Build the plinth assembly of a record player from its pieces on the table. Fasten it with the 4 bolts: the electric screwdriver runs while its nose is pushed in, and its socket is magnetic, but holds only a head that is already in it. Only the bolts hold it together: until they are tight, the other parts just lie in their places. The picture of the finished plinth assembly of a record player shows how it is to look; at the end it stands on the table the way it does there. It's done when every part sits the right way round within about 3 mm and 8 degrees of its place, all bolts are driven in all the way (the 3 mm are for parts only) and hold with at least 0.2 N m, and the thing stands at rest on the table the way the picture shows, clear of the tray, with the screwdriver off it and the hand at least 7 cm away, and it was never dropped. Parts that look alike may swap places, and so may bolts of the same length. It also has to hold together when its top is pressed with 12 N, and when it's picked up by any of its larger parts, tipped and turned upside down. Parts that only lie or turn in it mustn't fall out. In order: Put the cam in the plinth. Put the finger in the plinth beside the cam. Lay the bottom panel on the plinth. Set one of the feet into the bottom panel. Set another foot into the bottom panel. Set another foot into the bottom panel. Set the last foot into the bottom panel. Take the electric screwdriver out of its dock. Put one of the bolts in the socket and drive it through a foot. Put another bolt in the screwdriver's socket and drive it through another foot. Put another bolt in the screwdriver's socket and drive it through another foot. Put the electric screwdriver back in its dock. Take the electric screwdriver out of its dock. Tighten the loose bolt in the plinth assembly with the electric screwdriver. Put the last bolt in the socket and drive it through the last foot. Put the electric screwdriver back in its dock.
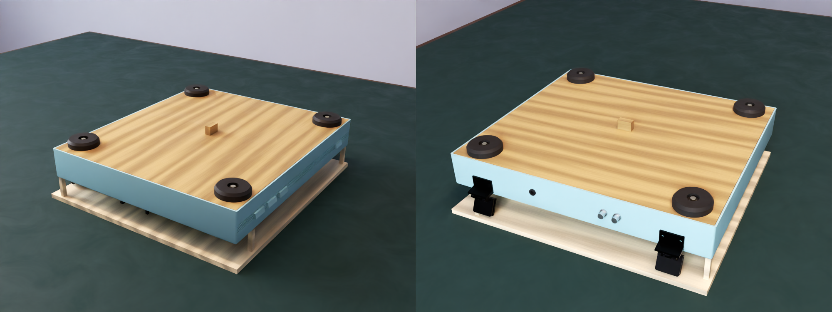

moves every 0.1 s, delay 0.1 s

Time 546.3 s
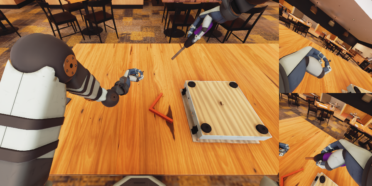C550 R553555360456590491493506600025t513516605i518552606m504554606r489546602e592528276 L509597357594509532532500405000t515466590i516456592m505464558r492465551e463533291 E500550

R496496501500501502500t501522494 L528491507502516490500
R497496501500501502500 L526491506501515490500
R498497500500501502500 L524493505501514490500
R498498499 L518495503501511493500
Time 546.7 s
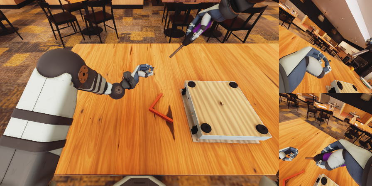C550 R551554362453588491494507600025t513516605i518552606m504554606r489546602e591528277 L521593360599494509509499400000t515466590i516456592m505464558r492465551e463543296 E500550

R498498499 L511497501501507495500
L504497500e495509504
R498498498500500500500 L500499499500501499500
hold
